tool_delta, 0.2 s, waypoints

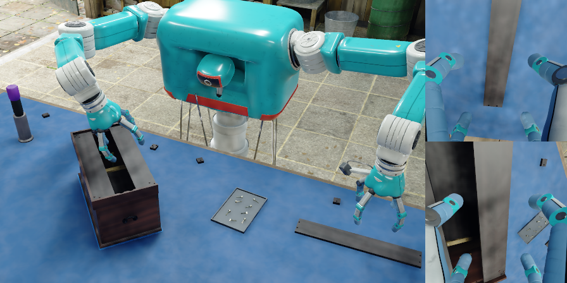R -225 647 953, 36 92 16, 88 -28 -39, 100, tips 0 -57 123, 56 0 123, 0 56 123, -56 0 123. L 379 720 773, 0 100 0, -49 0 87, 97, tips 0 55 123, 55 0 123, 0 -55 123, -55 0 123. Base. Camera 837, 0 56 83, 100 0 0

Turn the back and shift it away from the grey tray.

R501500499500500500501t500500500i500500500m500500500r500500500 L472472528500500507501t500501500i500500500m500500500r500500500
